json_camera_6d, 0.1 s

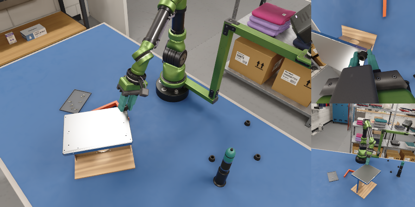R -114 12 975, -33 78 53, 77 -10 62, 26. Camera 913, 1 -69 -72
{"arm": {"position": [-0.114, 0.012, 0.975], "rotation": [-0.540, -0.618, 0.572, 0.775, -0.099, 0.625], "gripper": 0.026}}

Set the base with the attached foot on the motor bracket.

{"arm": {"position": [-0.115, 0.012, 0.974], "rotation": [-0.544, -0.619, 0.566, 0.772, -0.106, 0.626], "gripper": 0.042}}
